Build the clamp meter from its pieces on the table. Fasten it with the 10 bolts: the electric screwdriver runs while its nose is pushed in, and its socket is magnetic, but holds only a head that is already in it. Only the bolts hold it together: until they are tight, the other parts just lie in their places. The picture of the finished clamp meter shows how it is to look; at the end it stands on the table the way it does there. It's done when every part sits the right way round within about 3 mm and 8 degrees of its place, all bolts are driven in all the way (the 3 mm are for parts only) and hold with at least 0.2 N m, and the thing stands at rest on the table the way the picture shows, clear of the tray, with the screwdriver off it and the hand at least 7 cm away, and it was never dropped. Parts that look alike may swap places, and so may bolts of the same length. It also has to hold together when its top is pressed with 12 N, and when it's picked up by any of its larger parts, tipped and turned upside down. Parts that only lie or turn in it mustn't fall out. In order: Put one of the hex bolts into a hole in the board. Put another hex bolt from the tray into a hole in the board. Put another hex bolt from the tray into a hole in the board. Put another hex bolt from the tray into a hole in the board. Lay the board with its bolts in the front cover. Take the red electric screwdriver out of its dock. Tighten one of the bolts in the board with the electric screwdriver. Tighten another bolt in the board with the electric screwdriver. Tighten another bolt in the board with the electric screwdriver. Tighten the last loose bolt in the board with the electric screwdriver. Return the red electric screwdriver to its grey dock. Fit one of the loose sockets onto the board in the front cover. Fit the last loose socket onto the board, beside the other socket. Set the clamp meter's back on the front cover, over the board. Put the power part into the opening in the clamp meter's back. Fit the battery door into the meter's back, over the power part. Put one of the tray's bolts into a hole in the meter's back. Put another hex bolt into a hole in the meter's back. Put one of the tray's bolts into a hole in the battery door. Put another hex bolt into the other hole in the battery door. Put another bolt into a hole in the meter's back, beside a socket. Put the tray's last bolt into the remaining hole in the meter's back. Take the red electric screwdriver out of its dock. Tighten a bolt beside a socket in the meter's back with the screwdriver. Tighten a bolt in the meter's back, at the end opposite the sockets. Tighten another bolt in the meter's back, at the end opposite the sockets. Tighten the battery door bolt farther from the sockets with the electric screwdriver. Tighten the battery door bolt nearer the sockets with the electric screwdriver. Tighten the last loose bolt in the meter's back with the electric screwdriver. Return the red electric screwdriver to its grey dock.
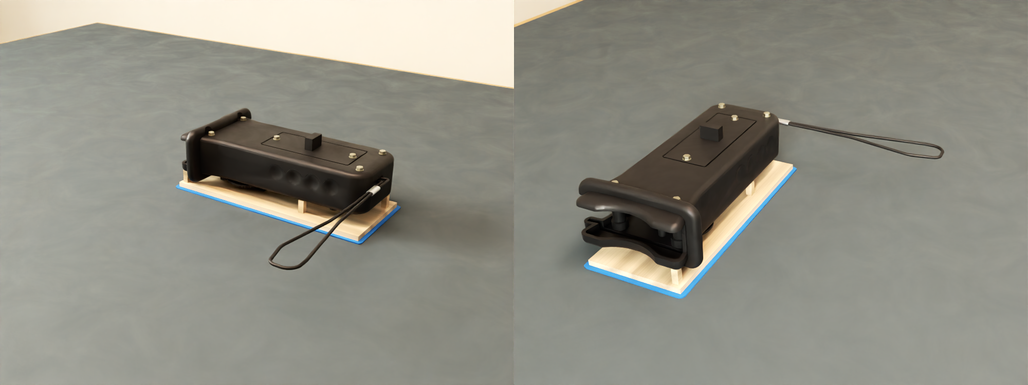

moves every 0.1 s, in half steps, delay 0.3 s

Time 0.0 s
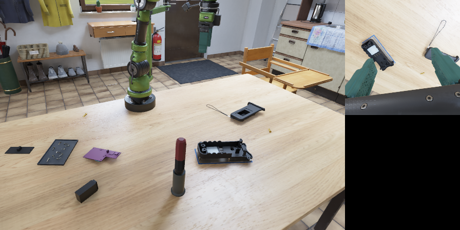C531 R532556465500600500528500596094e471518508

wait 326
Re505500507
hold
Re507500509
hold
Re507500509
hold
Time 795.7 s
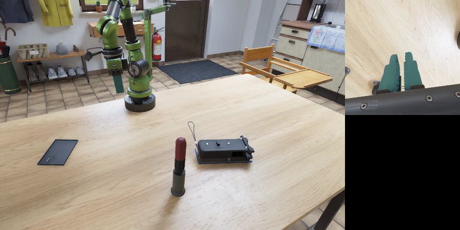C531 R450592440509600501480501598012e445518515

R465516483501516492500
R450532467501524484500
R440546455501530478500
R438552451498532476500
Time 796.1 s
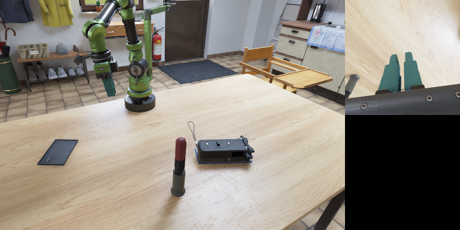C531 R443595437514599501490500600012e447517511

R434550452496534474500
R430548456494534473500
R429546461491536471500
R427546461487538472500
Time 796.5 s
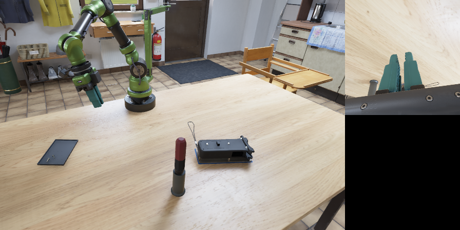C531 R431604428529596498511499599012e423526504

R425548459485538472500
R425548459486538474500
R425548459484540474500
R420548458480540475500
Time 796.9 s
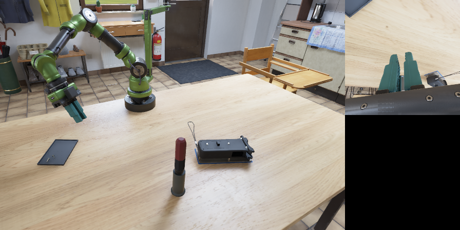C531 R414617418548585480540499592012e401543501

R425548463480536479500
R443548473484528486500
R463544482489518492500
R482538491
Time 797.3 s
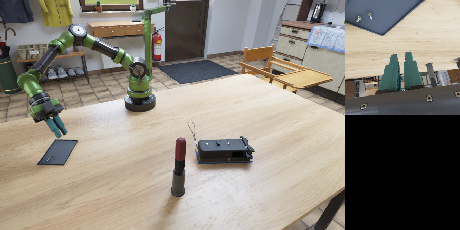C531 R397628409555571455565498576012e389560503

R494530499498502498500
hold
hold
R500500500
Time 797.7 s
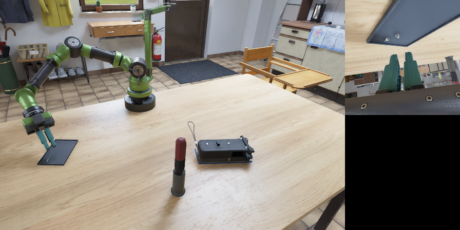C531 R391637406553564445573499569012e386568504

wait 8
R500502500
R500514500500502500500
R500528500
R500528502
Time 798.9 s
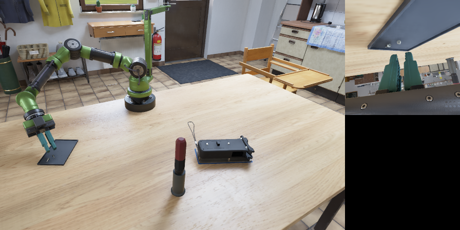C531 R391639406553564445573499569012e385570504

R498520500
R498510500
hold
R502500500500500500488
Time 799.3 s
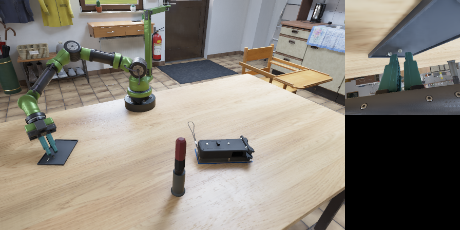C531 R391644406553564444573499568012e384573504

hold
R500500500
hold
hold
hold
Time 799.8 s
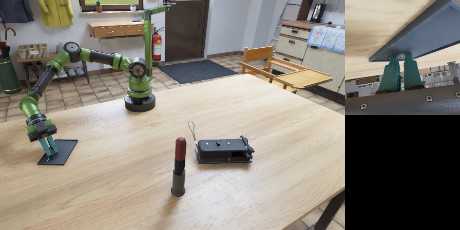C531 R391645406553564444573499568012e384573504

hold
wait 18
R502496500
R502482500502500502500
R509464505505496505500
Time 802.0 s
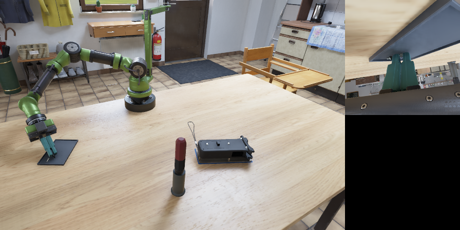C531 R391644406553564444573499568005e384573504

R527456514512488510500e525436490
R544452525521482517500
R560448535528476522500
R569446540530472526500
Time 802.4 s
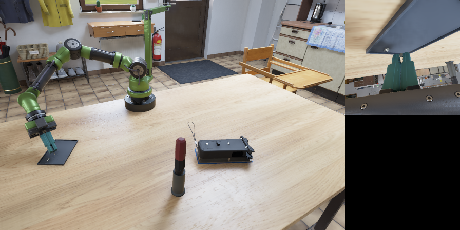C531 R392639407552567447572499570005e386569504

R573446539531472528500
R573444539529474528500
R571442541526476526500
R569442542524478527500
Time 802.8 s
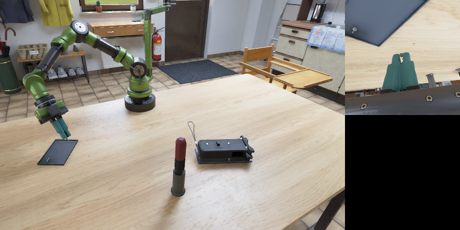C531 R406628415546584472558495581005e397550500

R569442540520478525500
R569442540514480522500e587444513
R565440540507484519500
R563438543503488518500
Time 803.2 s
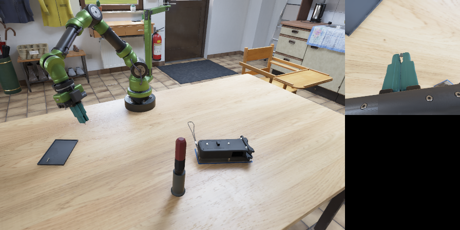C531 R423613425528596497543490590005e418530498

R562438545499490516500
R566442544499486516500
R575452537501482516500
R585466523499476516500e647502523
